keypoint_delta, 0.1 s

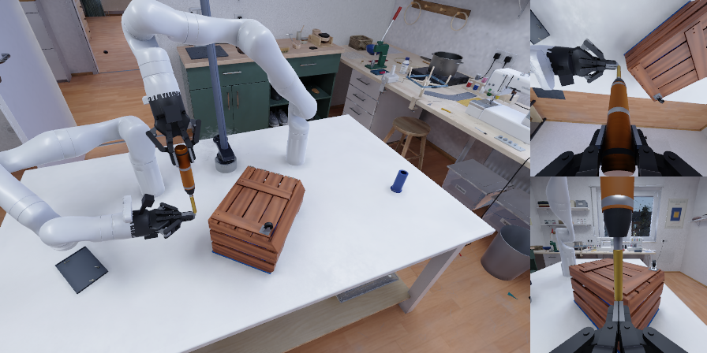R -218 624 552, 92 15 35, 36 0 -93, 0. L -195 408 561, 24 87 -42, 88 -1 48, 31. Camera 807, 2 64 77, 100 -3 0

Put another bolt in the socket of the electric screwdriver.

R501500500495500514505500486 L501500500471500485522499514
